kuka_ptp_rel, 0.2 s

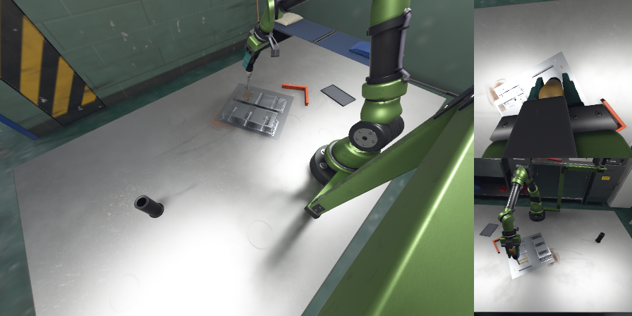R joints 8 29 -2 89 1 45 -37, 546 -71 155, 42 4 -91, 13 -99 1, 37. Camera 31 455 531, 39 -35 -85, -66 -75 0

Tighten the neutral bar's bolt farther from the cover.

PTP_REL {A1 -0.01, A2 0.16, A3 0.08, A4 0.43, A5 0.26, A6 -0.70, A7 0.13}
GRIP(27.5)
